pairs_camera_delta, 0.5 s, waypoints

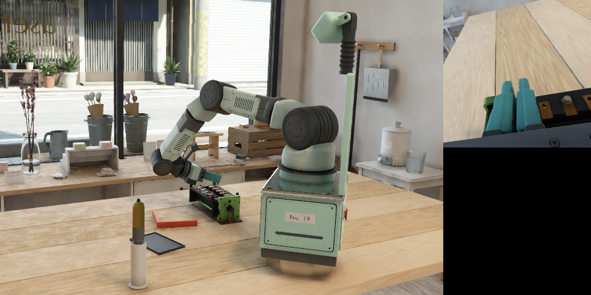R -19 110 2063, 83 27 48, 44 19 -88, 8. Camera 623, 3 -98 -20

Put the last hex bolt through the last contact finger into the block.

position x=+1 y=+5 z=+0 rotation rx=+0.0 ry=-0.1 rz=+0.0 grip=-2
